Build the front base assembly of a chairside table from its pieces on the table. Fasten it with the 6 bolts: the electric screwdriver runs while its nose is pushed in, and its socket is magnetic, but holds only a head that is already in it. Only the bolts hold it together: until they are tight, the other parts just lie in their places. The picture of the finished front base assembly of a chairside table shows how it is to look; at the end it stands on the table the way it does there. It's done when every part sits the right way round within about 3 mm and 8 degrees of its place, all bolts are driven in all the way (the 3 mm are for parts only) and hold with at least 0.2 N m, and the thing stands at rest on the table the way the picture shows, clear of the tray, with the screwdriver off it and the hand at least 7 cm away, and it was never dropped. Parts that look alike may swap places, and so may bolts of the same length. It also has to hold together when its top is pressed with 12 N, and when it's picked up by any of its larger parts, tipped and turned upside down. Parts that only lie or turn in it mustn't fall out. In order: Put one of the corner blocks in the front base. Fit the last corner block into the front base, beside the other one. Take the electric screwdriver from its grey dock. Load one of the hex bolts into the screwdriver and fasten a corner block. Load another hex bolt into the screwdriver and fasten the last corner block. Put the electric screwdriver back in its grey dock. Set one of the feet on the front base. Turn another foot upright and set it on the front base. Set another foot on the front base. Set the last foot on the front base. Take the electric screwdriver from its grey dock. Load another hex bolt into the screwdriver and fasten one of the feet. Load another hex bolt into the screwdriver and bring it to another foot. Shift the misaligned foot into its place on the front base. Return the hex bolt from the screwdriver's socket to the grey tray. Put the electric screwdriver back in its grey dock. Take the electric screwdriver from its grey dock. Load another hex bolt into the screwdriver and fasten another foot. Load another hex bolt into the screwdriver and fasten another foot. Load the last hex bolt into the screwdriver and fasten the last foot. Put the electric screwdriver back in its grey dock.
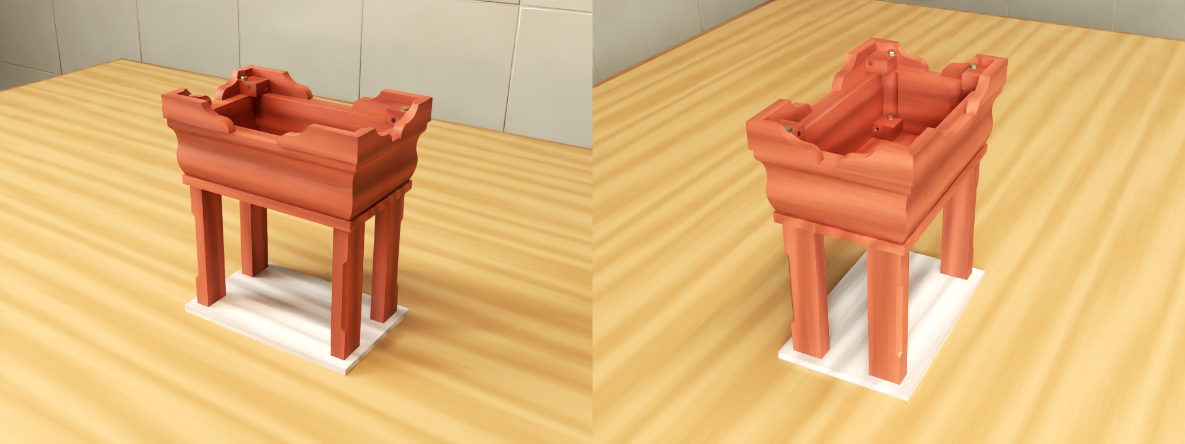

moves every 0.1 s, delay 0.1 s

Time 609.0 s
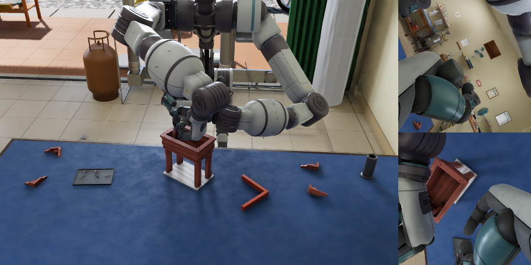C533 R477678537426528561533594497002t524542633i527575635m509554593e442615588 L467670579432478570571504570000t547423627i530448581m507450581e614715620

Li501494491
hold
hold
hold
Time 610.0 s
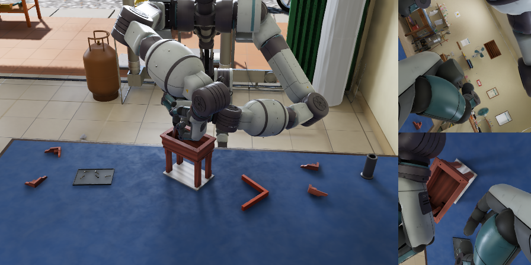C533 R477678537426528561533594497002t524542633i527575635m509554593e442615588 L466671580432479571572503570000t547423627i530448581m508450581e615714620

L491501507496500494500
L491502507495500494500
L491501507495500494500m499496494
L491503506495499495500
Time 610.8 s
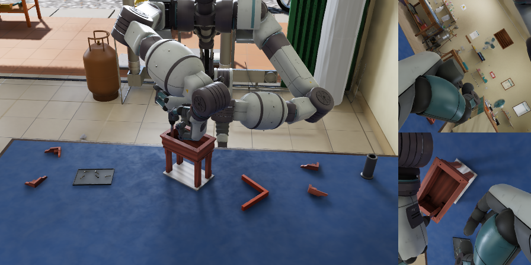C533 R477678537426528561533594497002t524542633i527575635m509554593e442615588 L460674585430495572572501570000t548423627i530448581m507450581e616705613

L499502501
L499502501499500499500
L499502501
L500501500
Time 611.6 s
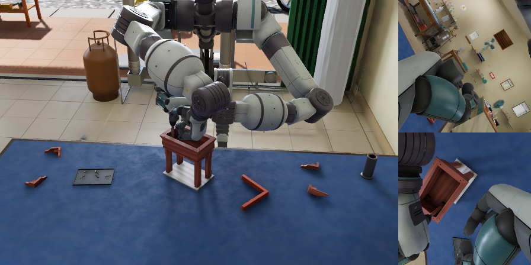C533 R477678537426528561533594497002t524542633i527575635m509554593e442615588 L462674583430491571571502570000t548423627i530448581m508450581e616708615

L508496494504500505500
L507497494504500505500
L508497494503500504500m500496494
L508498494503500504500
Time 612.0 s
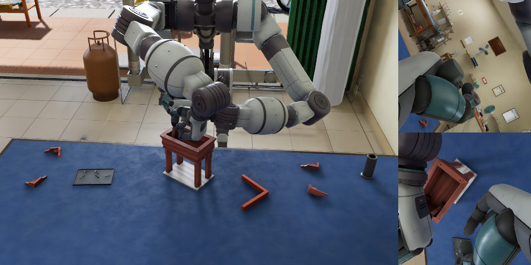C533 R477678537426528561533594497002t524542633i527575635m509554593e442615588 L465672581431482570571503570000t548423627i530448581m508450581e615713619

L507498495502500504500
L505499496502501503500
L505498496502501503500
L505499496503500503500m499496494e494511507
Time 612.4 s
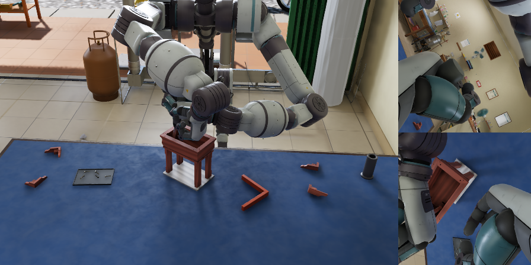C533 R477678537426528561533594497002t524542633i527575635m509554593e442615588 L468671579433476570571504570000t548423627i530448581m508450581e614717621

L505499496503500503500
L505498496502500503500e492512508
hold
hold
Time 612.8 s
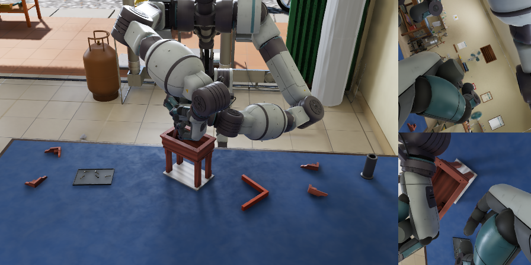C533 R477678537426528561533594497002t524542633i527575635m509554593e442615588 L469671577434471569571504570000t548423627i530448581m507450581e611721625

Lm500496494
hold
hold
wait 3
Lm501496494
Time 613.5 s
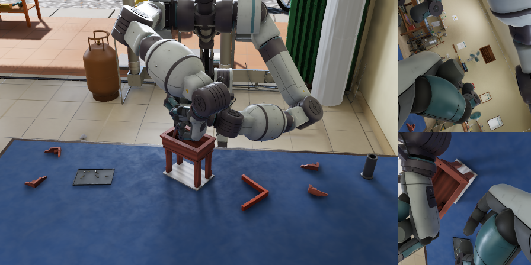C533 R477678537426528561533594497002t524542633i527575635m509554593e442615588 L469671577434471569571504570000t548423627i530448581m507450581e611722625

hold
hold
hold
hold
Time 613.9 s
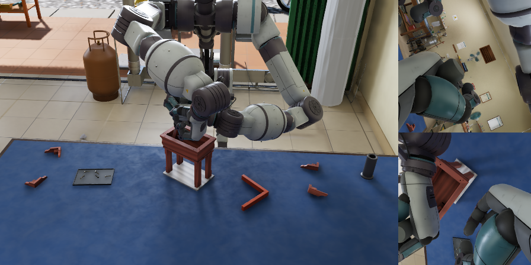C533 R477678537426528561533594497002t524542633i527575635m509554593e442615588 L469671577434471569571504570000t548423627i530448581m508450581e611722625

Lm500496494
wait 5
Lm499496494
hold
hold
hold
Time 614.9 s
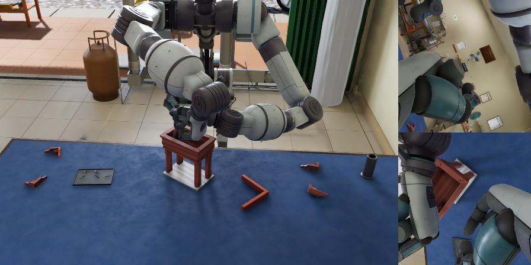C533 R477678537426528561533594497002t524542633i527575635m509554593e442615588 L469671577434471569571504570000t548423627i530448581m507450581e611722625

hold
Lm500496494
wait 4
Li500494490m501496494
hold
hold
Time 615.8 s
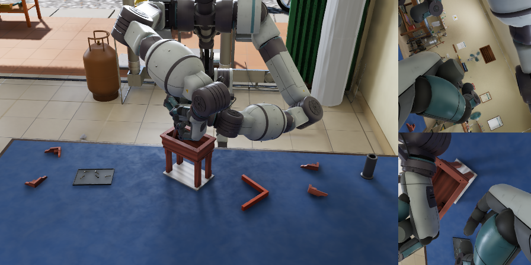C533 R477678537426528561533594497002t524542633i527575635m509554593e442615588 L469671577434471569571504570000t547423627i530448580m508450581e611722625

hold
hold
Li501494491m500496494
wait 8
Li501494491
hold
Lm499496494
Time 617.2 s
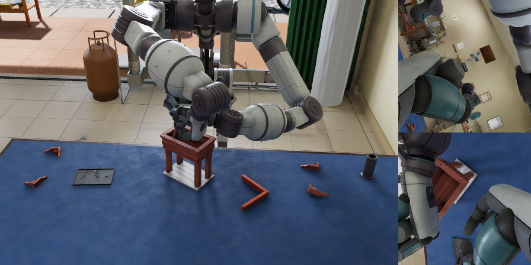C533 R477678537426528561533594497002t524542633i527575635m509554593e442615588 L469671577434471569571504570000t548423627i530448580m508450581e611722625

hold
hold
hold
Lm500496494
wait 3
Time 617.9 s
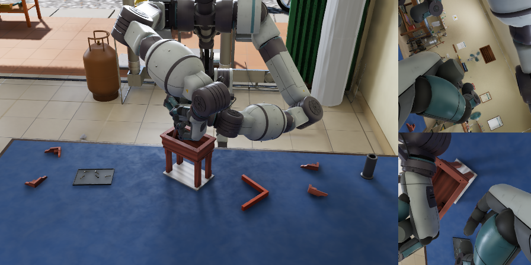C533 R477678537426528561533594497002t524542633i527575635m509554593e442615588 L469671577434471569571504570000t548423627i530448581m507450581e611722625

hold
hold
Lm501496494
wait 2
Li501494491
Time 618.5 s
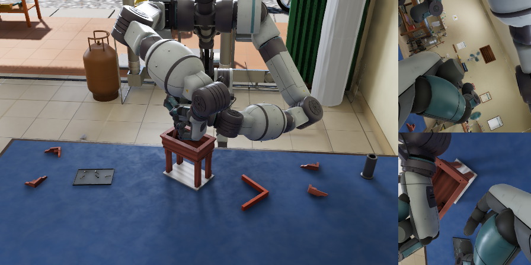C533 R477678537426528561533594497002t524542633i527575635m509554593e442615588 L469671577434471569571504570000t548423627i530448580m508450581e611722625

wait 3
Lm500496494
hold
L499499500
hold
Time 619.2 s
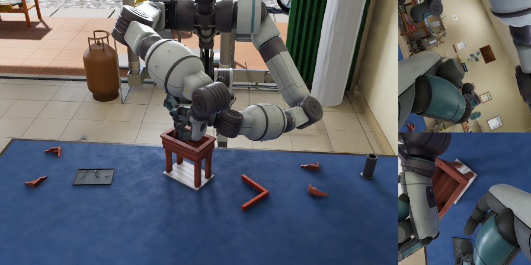C533 R477678537426528561533594497002t524542633i527575635m509554593e442615588 L469671577434471569571504570000t548423627i530448580m508450581e611722625

L498499501
L498499502m499497494
L498498502
hold
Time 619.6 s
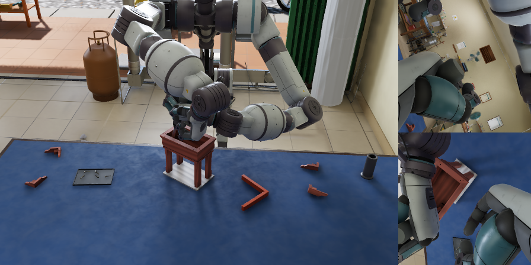C533 R477678537426528561533594497002t524542633i527575635m509554593e442615588 L468671577434471569571504570000t548423627i530448580m507450580e610722625

L498499501m500496494
L498500502
L498499502
L498500502
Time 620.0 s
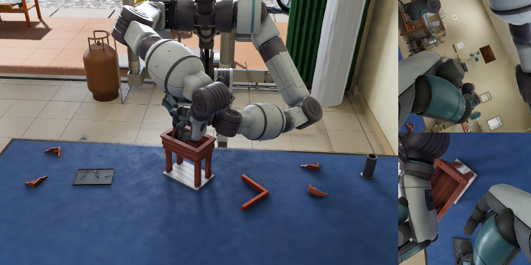C533 R477678537426528561533594497002t524542633i527575635m509554593e442615588 L468670578434471569571504570000t548423627i530448580m507450580e610722624

hold
L499500502
L499500501
L498500501
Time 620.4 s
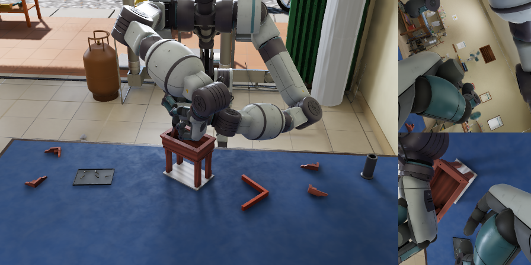C533 R477678537426528561533594497002t524542633i527575635m509554593e442615588 L467671578434471569571504570000t548423627i530448580m507450580e610722624

L498500501500500499500
hold
hold
hold
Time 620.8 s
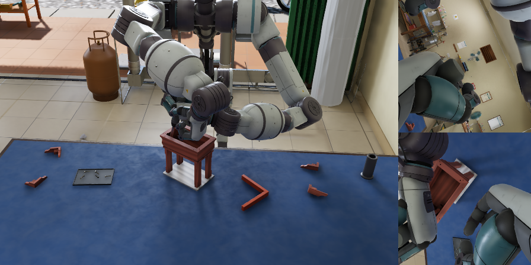C533 R477678537426528561533594497002t524542633i527575635m509554593e442615588 L467671579434471569571504570000t548423627i530448580m507450580e610722624

hold
Lm501496494
hold
hold
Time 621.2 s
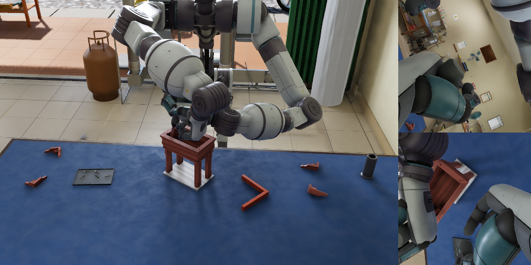C533 R477678537426528561533594497002t524542633i527575635m509554593e442615588 L467671579434471569571504570000t548423627i530448580m508450580e610722624

Lm500496494
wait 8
Li500493492
Lm499496494
hold
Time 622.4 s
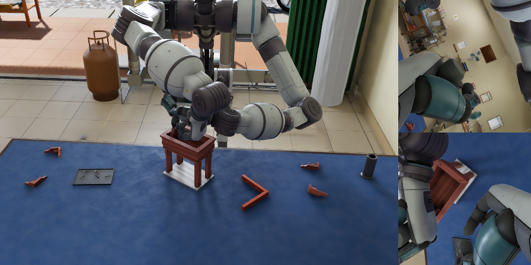C533 R477678537426528561533594497002t524542633i527575635m509554593e442615588 L467671579434471569571504570000t548423627i530448581m508450581e610722624

hold
Li501494491m500496494
hold
hold
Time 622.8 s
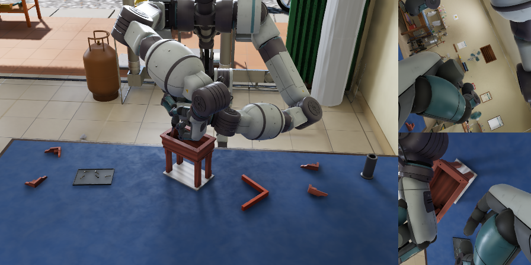C533 R477678537426528561533594497002t524542633i527575635m509554593e442615588 L467671579434471569571504570000t547423627i530448581m507450580e610722624

Li501494491
hold
hold
Lm501496494
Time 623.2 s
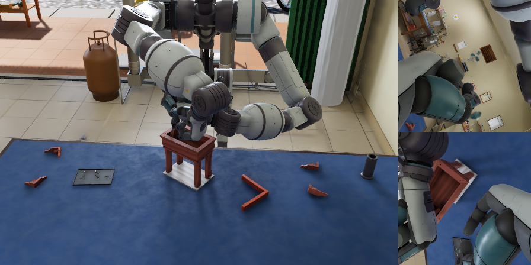C533 R477678537426528561533594497002t524542633i527575635m509554593e442615588 L467671579434471569571504570000t547423627i530448581m507450580e610722624

Li501494491
hold
hold
Li501494491
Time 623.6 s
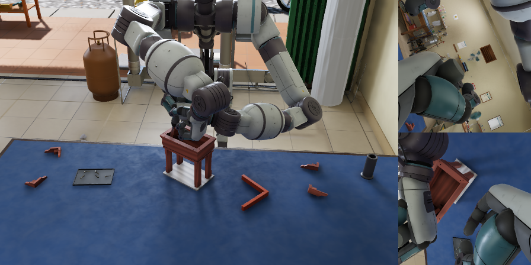C533 R477678537426528561533594497002t524542633i527575635m509554593e442615588 L467671579434471569571504570000t547423627i530448581m508450580e610722624

hold
hold
Lm500496494
hold
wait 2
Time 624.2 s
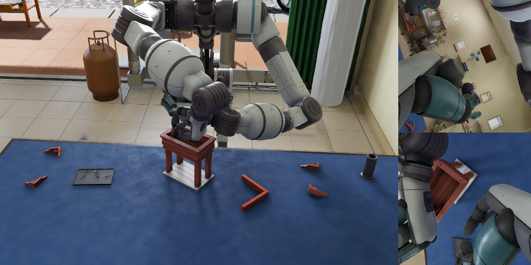C533 R477678537426528561533594497002t524542633i527575635m509554593e442615588 L467671579434471569571504570000t548423627i530448581m508450580e610722624

hold
hold
Lm499496494
hold
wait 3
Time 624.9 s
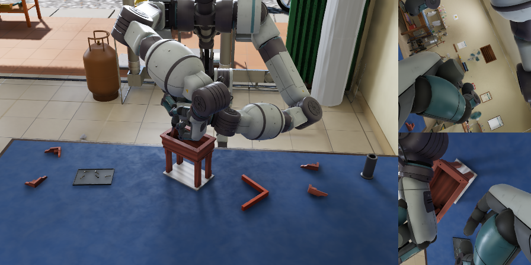C533 R477678537426528561533594497002t524542633i527575635m509554593e442615588 L467671579434471569571504570000t548423627i530448581m507450580e610722624

hold
Lm500495495
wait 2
Lm501496494
hold
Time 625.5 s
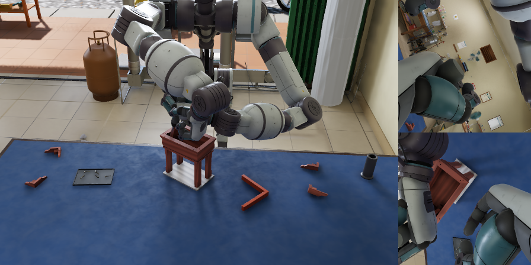C533 R477678537426528561533594497002t524542633i527575635m509554593e442615588 L467671579434471569571504570000t548423627i530448581m507449581e610722624

hold
Lm500496494
hold
hold
hold
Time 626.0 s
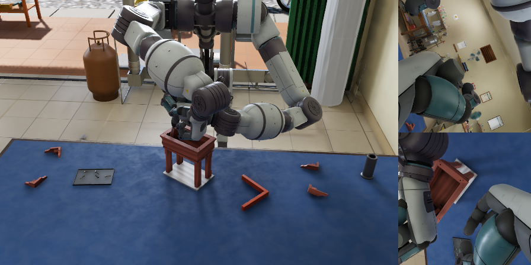C533 R477678537426528561533594497002t524542633i527575635m509554593e442615588 L467671579434471569571504570000t548423627i530448581m508450581e610722624

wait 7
Lm500497493
hold
hold
hold
Lm499496494
L499499500
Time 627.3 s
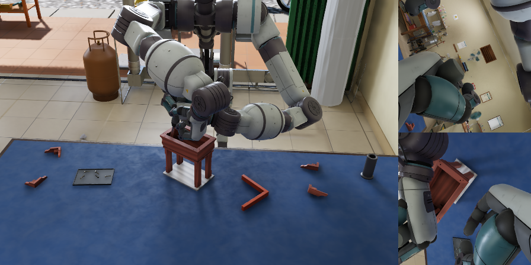C533 R477678537426528561533594497002t524542633i527575635m509554593e442615588 L467671579434471569571504570000t548423627i530448581m508450580e610722624

L498499501
L498499501499500499500m500496494
L498499501
L498499500
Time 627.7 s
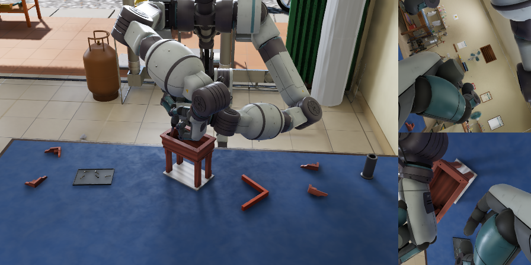C533 R477678537426528561533594497002t524542633i527575635m509554593e442615588 L466671579434471569571504570000t548423627i530448581m507450580e610721624

hold
L498499501499500499500
L496500503498500498500
L493500505497500496500
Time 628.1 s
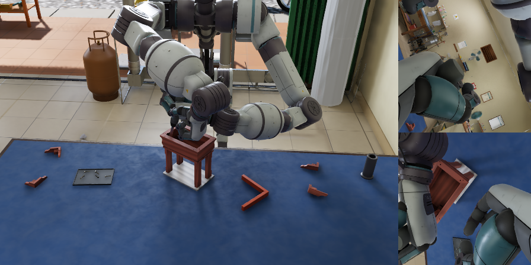C533 R477678537426528561533594497002t524542633i527575635m509554593e442615588 L465671579433472569571504570000t548423627i530448581m507450580e609721623

L492500506496500495500
L492499507496500495500
L492500507496500496500m501496494
L492500507496500496500
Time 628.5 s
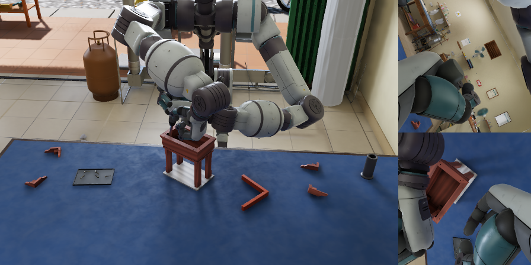C533 R477678537426528561533594497002t524542633i527575635m509554593e442615588 L462671581432479570571503570000t548423627i530448581m507450580e611717620

L492501506496500495500
L493500505496500495500
L494501505496500496500
L494501505497500496500m500496495
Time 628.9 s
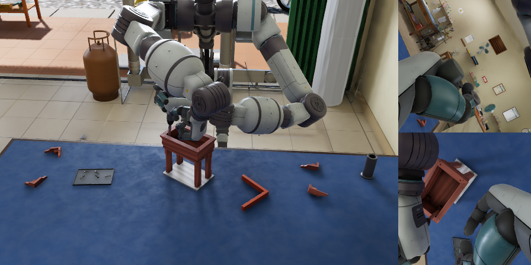C533 R477678537426528561533594497002t524542633i527575635m509554593e442615588 L459672584431486571572502570000t548423627i530448581m508450580e612713616

L494502505497500496500
L495501505497500496500
L497500503
hold
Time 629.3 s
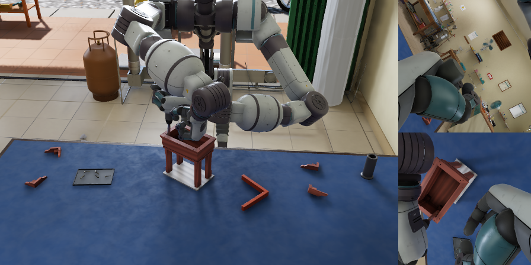C533 R477678537426528561533594497002t524542633i527575635m509554593e442615588 L457673586431492572572501570000t548423627i530448581m508450581e612709614

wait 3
Lm499496494
hold
hold
Lm500496494
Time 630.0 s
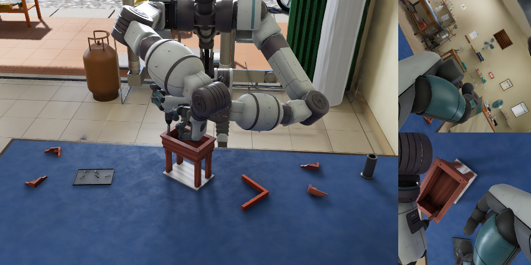C533 R477678537426528561533594497002t524542633i527575635m509554593e442615588 L457673586431492572572501570000t548423627i530448581m507450581e612709614

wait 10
Lm501496494
hold
hold
hold
hold
hold
Lm500497494
hold
hold
hold
hold
Lm499496494
hold
hold
hold
hold
hold
Lm500496494
hold
hold
hold
Lm501496494
hold
hold
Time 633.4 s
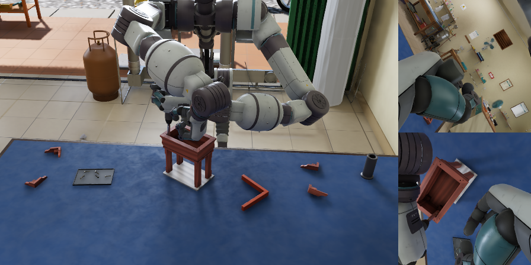C533 R477678537426528561533594497002t524542633i527575635m509554593e442615588 L457673586431492572572501570000t548423627i530448581m508450581e612709614

hold
hold
hold
Lm500496494
hold
hold
hold
hold
Lm499496494
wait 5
Lm500496494
hold
hold
hold
Lm501496494
hold
hold
hold
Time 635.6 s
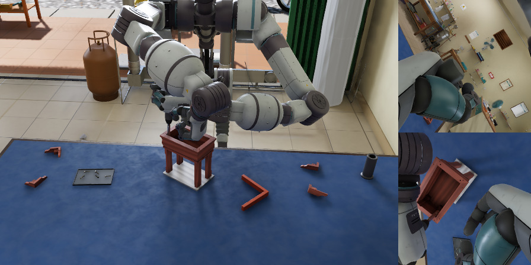C533 R477678537426528561533594497002t524542633i527575635m509554593e442615588 L457673586431492572572501570000t548423627i530448581m508450581e612709614

hold
L499500502498500499500
L498501505497500499500m500496494
L498502506496500499500
L497502505497500498500
L497502503497500497500
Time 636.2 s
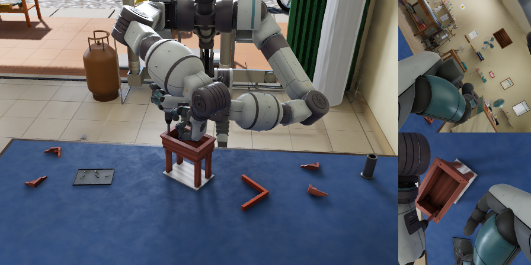C533 R477678537426528561533594497002t524542633i527575635m509554593e442615588 L456674587431495572572503570000t548423627i530448581m508450581e613709614

L497501502
Li500494490m499496494e502494496
L499501501
L500501501
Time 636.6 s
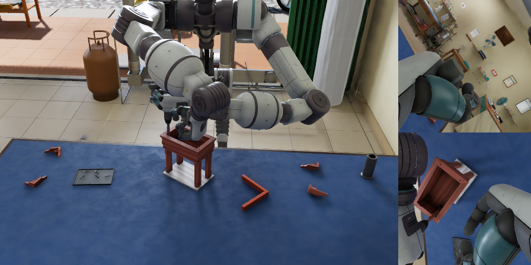C533 R477678537426528561533594497002t524542633i527575635m509554593e442615588 L455674588430497572572502570000t547423627i530448580m507450580e613707612

L500502501
L499501500
Li501494491
L499502500m500496494
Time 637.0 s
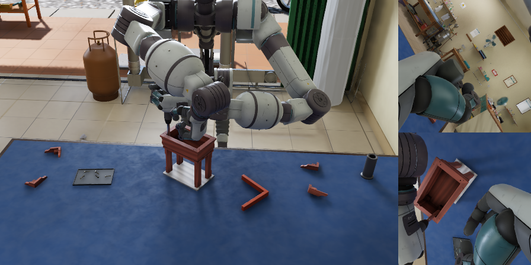C533 R477678537426528561533594497002t524542633i527575635m509554593e442615588 L455675588430498572572502570000t547423627i529448581m507450580e613707612

hold
Lm501496494
hold
R500500500 L500501499i501494491
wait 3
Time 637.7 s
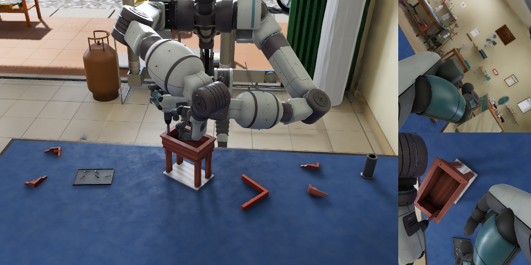C533 R477678537426528561533594497002t524542633i527575635m509554593e442615588 L455675588430498572572502570000t548423627i530448580m508450581e613707612

Lm500496494
hold
Lm499496494
hold
hold
hold
hold
hold
hold
hold
hold
Lm500496494
hold
hold
hold
hold
hold
hold
hold
hold
hold
hold
hold
hold
Lm500496494
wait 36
L501501499501500501500
L502501499501500502500
L502502499501500502500
L500503500
L499503500501500501500i501494492
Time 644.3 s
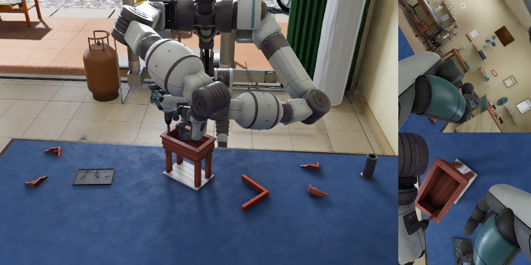C533 R477678537426528561533594497002t524542633i527575635m509554593e442615588 L456675588430497572572503570000t548423627i530448580m508450581e613708613

L499504500
L500505500
L500505500
hold
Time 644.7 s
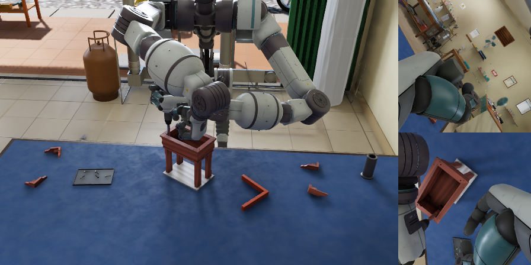C533 R477678537426528561533594497002t524542633i527575635m509554593e442615588 L456676588430497572572503570000t548423627i530448581m508450581e613708613

L499504500
hold
L499504499
L500504499
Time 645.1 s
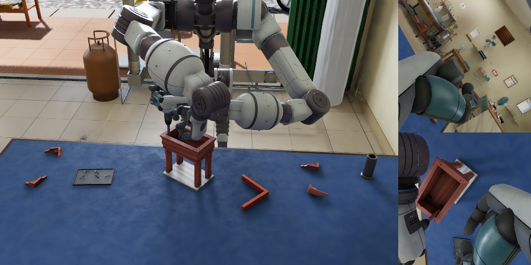C533 R477678537426528561533594497002t524542633i527575635m509554593e442615588 L455676588430498572572503570000t548423627i530448581m508450581e613708613

hold
hold
hold
hold
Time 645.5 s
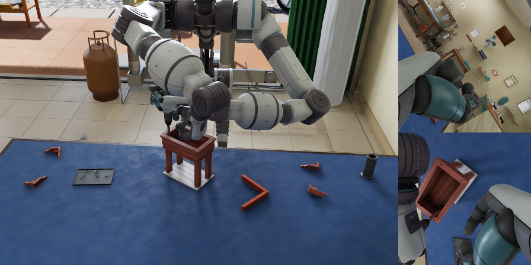C533 R477678537426528561533594497002t524542633i527575635m509554593e442615588 L455676588430498572572503570000t548423627i530448581m508450581e613708613

Li500494491
hold
L500504499
hold
